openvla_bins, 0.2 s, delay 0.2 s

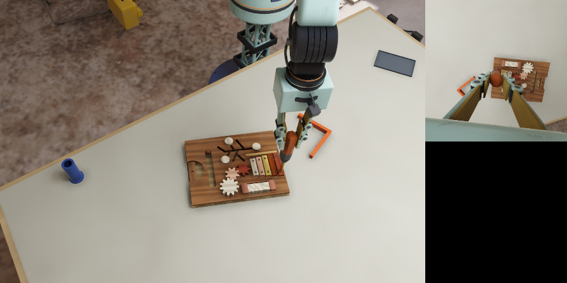R 216 -5 1054, 2 60 80, -100 9 -4, 33. Base. Camera 1103, -1 -55 -83

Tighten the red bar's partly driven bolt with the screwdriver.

128 129 130 128 128 128 0 128 128 128
